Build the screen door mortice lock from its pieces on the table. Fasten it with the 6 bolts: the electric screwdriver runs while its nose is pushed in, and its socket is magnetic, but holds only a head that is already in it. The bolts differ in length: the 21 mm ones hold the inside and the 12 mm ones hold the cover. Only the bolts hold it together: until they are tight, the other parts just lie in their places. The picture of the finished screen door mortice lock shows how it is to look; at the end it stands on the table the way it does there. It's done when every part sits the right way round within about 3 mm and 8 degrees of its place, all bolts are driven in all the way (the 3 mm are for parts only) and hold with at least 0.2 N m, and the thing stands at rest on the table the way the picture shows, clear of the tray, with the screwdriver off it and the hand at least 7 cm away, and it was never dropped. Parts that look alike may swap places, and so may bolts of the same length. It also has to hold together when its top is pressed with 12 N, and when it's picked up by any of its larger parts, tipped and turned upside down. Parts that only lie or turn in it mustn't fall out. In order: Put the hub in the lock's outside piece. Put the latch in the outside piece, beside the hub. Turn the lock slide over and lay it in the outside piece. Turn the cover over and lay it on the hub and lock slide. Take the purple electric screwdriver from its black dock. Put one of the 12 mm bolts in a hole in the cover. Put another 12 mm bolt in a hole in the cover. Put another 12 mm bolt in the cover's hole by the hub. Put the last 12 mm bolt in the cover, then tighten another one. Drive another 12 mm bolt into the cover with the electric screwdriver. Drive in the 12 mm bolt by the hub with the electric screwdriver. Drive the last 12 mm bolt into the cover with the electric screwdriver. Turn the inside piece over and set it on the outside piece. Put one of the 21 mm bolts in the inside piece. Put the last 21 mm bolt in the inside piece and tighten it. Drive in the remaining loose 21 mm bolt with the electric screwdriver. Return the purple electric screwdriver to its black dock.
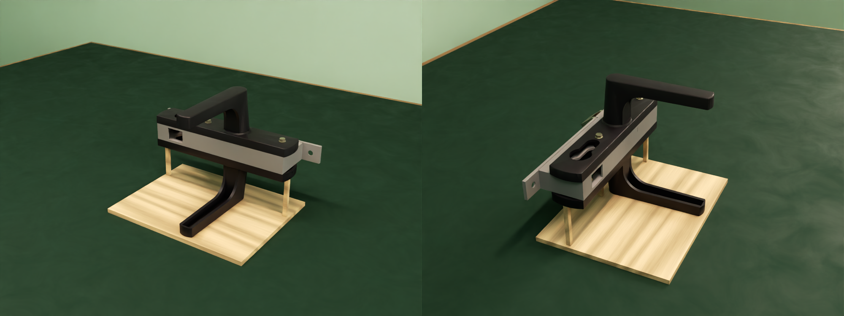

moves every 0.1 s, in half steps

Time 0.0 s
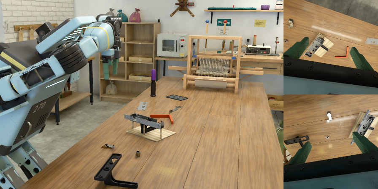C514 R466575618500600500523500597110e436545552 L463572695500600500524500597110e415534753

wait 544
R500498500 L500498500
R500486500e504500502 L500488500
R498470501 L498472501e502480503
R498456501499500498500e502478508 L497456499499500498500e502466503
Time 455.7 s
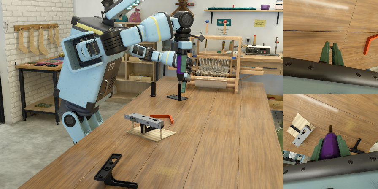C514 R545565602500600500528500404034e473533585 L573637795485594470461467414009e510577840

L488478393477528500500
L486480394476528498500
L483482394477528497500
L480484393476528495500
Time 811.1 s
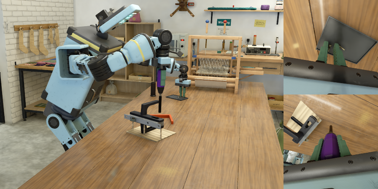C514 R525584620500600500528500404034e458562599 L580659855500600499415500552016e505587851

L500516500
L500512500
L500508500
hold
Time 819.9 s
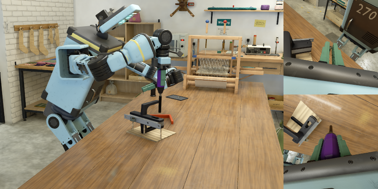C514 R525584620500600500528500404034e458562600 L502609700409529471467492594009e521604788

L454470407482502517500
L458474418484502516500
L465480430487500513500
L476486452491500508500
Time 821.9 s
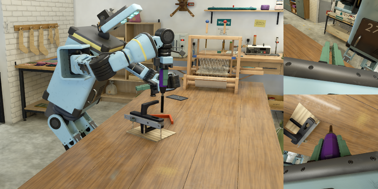C514 R529584615501600499528499404034e461562596 L496603675406513469469501595009e519606764

B542473498
B543472497
B537476498
B527483498
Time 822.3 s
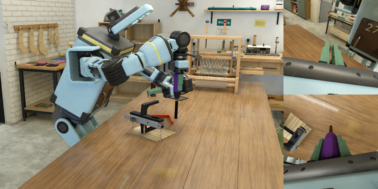C514 R543585598500600500527500404034e474562580 L511604658405512470470500595009e533606748

B513492499
hold
hold
hold
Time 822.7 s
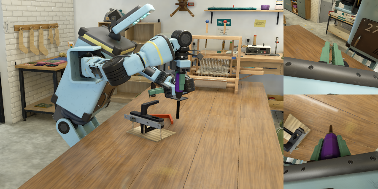C514 R543584598500600500527500404034e477562577 L511603658405512470470501595009e536606745

hold
hold
hold
hold
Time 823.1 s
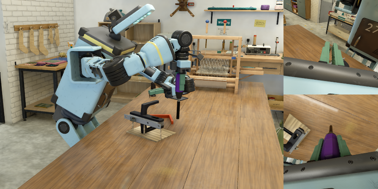C514 R544584597500600500527500404034e476562577 L512603657405512470470500595009e536606745

hold
hold
hold
hold
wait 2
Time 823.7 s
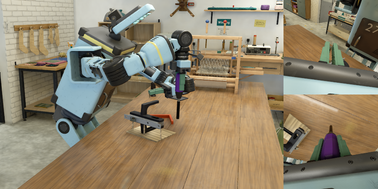C514 R544584597500600500527500404034e476562577 L512603657405512470470501595009e536606745

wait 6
L500510500
L500522500
L501542502
L501560502
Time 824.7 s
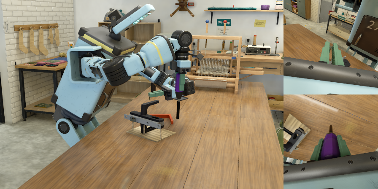C514 R544584597500600500527500404034e476562577 L512608657405512470470501595009e535608745

L503572501500498500500
L504572502
L502558503
L501540502502500499500
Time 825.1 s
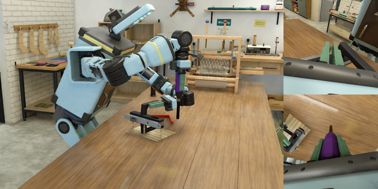C514 R544584597500600500527500404034e476562577 L512622658406512470469500595009e532613744

L500522500
L500510500
L500504500
L500502500
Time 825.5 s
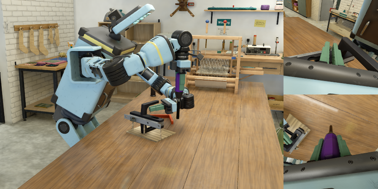C514 R544584597500600500527500404034e476562577 L512626658406513470469500595009e531613744

hold
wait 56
L500502500
L502504499
L502506499
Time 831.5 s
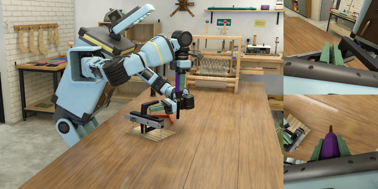C514 R544584597500600500527500404034e476562577 L513626657406512470469500595009e531613743

L502506499501500502500
L502506499
L500506500
L500506500
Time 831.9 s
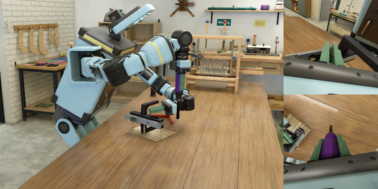C514 R544584597500600500527500404034e476562577 L513628657405512470469499595009e531613742

L500506500
L500506500
L500506500
L500506500
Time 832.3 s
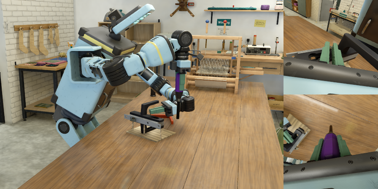C514 R544584597500600500527500404034e476562577 L513629657405512470469499595009e530613742

L500508500
L500508500
L500508500
L500508500
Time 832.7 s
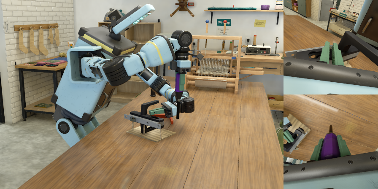C514 R544584597500600500527500404034e476562577 L513631657405512470469499595009e530614742

L500508500
L500508500
L500508500
L500508500
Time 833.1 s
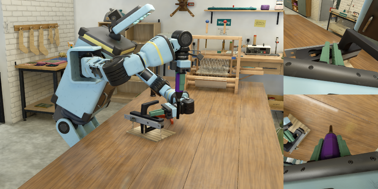C514 R544584597500600500527500404034e476562577 L513632657405512470469499595009e529614741

L500508500
L500500500
hold
hold
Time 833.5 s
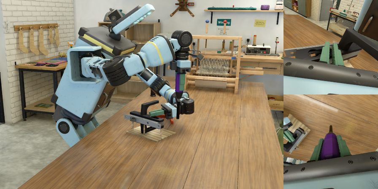C514 R544584597500600500527500404034e476562577 L513632657405512470469499595009e529614741

hold
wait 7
L500500500500500500514
L500500500500500500509
hold
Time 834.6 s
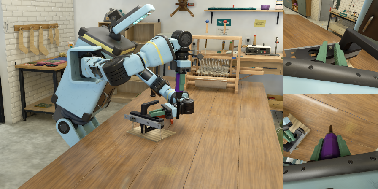C514 R544584597500600500527500404034e476562577 L513632657405512470469499595017e529614741

hold
hold
hold
hold
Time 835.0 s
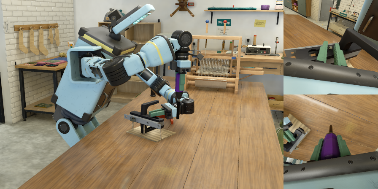C514 R544584597500600500527500404034e476562577 L513632657405512470469499595018e529614741

hold
hold
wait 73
L503498501
L505492501
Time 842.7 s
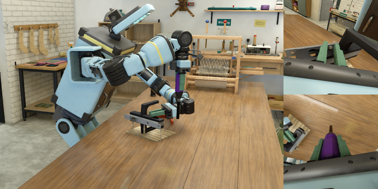C514 R544584597500600500527500404034e476562577 L513632657405512470469499595018e529614741

L509484504
L520476509502498499500
L532468518503496498525
L547464528508492498500
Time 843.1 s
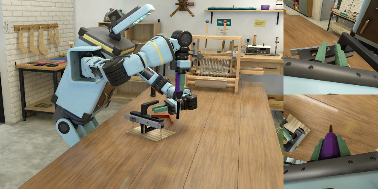C514 R544584597500600500527500404034e476562577 L517627659406513468468498595023e532612744

L560468539511488496500
L567482551516482495500
L571494560519478493500
L573508568521476492500
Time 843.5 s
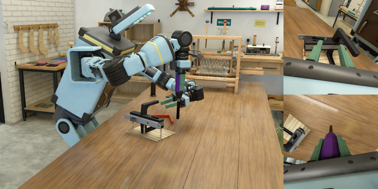C514 R544584597500600500527500404034e476562577 L533623671412523457454488588043e538609757

L572514574521476492500
L569520577524476493500
L567520581524476493500
L561522582521476492500
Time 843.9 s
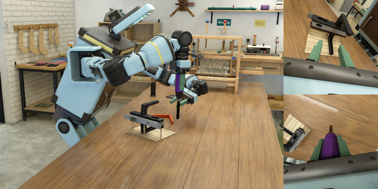C514 R544584597500600500527500404034e476562577 L548627688423535447438477575043e541606774

L557522585521478492500
L554522587522478494500
L552522590522478494500
L548524592521480492500e494476571
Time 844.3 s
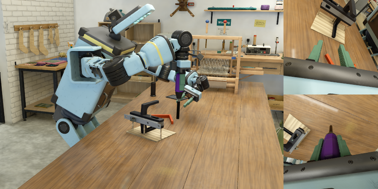C514 R544585597500600500527500404034e476562577 L560632707434548442425470559043e541603791

L547522595521480492500
L543520595522480494500
L541522599522480494500
L536520600519480493500
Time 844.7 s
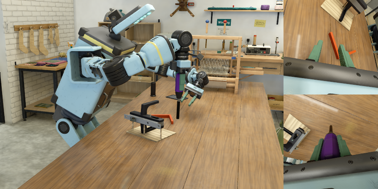C514 R544584597500600500527500404034e476562577 L569637728446560441416466542043e538598805

L533518599519480493500
L530518601522482494500
L528518602522482494500
L526518603522482494500
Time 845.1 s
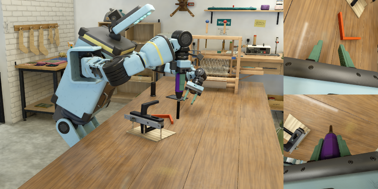C514 R544584597500600500527500404034e476562577 L576641750458572444409465524043e533594817

L522518603520482495500
L519516603519482493500
L518514604521482492500e471472545
L514514606522482494500
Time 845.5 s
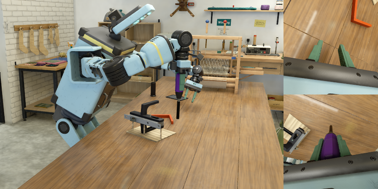C514 R544585597500600500527500404034e476562577 L580644772469581451406467506043e527589827

L512512607522482494500
L509512609521482492500
L506512611521482492500
L502510608520482495500
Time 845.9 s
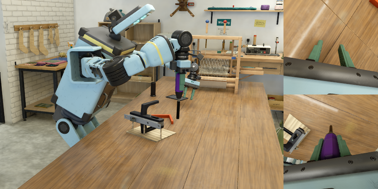C514 R544584597500600500527500404034e477562577 L582647796479590461405472488043e520585835

L502508608522482494500
L499506608521484492500
L495506608521484492500
L493504609522484494500
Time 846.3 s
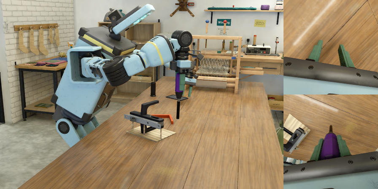C514 R544584597500600500527500404034e477562577 L581648819488596473406480473043e513581841

L493504609524484493500
L490504608524484493500
L487506608522484494500
L484512603521484492500
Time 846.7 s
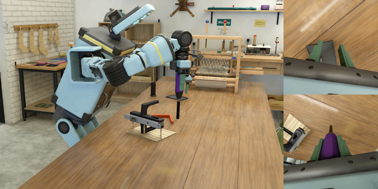C514 R544584597500600500527500404034e477562577 L579649842495599488409491459043e507578845

L484518591519486493500
L486520571516490495500
L490520550511492496500
L494518529
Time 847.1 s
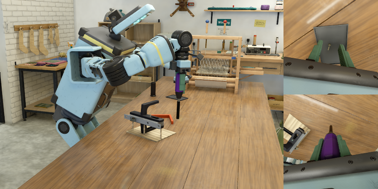C514 R544584597500600500527500404034e476562577 L576654856499600498413499452043e503576847

L496512512504498500500
L499508503
L499506503
hold
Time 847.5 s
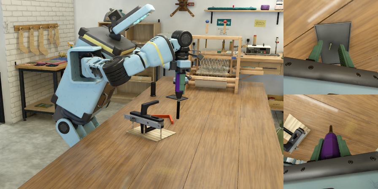C514 R544584597500600500527500404034e477562577 L576656857499600500413499451043e504577847

hold
hold
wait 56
L500500500500500500473
L500504500
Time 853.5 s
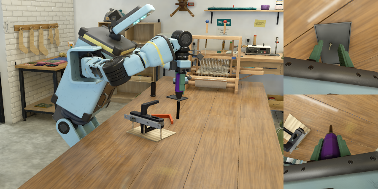C514 R544584597500600500527500404034e477562577 L576656857499600500413499451033e504577847

L498510501
L498516501
L498518501
L498520501
